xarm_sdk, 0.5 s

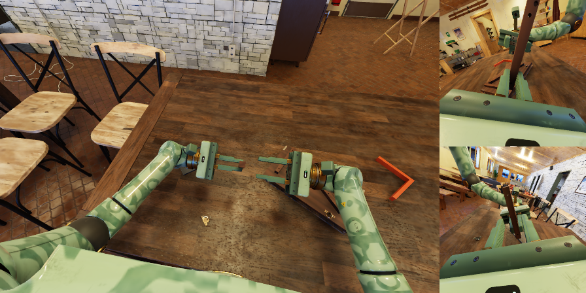R 398 -58 969, 1 100 1, 87 -1 50, 36. L 424 3 925, -2 -100 0, -86 2 -50, 14. Base. Camera 129 12 1397, 60 10 -79, 16 -99 0
right.set_servo_cartesian([398.1, -58.1, 969.3, 89.0, -60.1, -179.8])
right.set_gripper_position(275)
left.set_servo_cartesian([424.0, 2.5, 924.8, -90.5, -59.9, 179.5])
left.set_gripper_position(104)
base.move(0.0, 0.0, 0.0)

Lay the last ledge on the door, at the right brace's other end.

right.set_servo_cartesian([398.6, -23.1, 968.2, 89.0, -60.0, -179.8])
left.set_servo_cartesian([424.0, 2.6, 924.8, -90.5, -59.9, 179.5])
left.set_gripper_position(2)
base.move(0.0, 0.1, 0.0)
